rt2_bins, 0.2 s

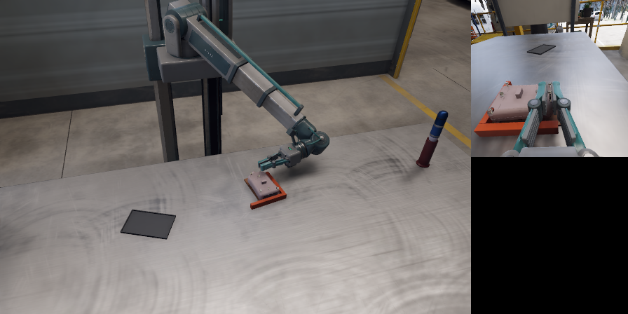R 624 157 65, 18 -98 -12, -98 -17 -4, 6. Base. Camera 1572 -205 888, -76 21 -62, 26 97 1

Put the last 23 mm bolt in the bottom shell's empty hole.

0 129 127 127 128 128 128 255 128 128 128
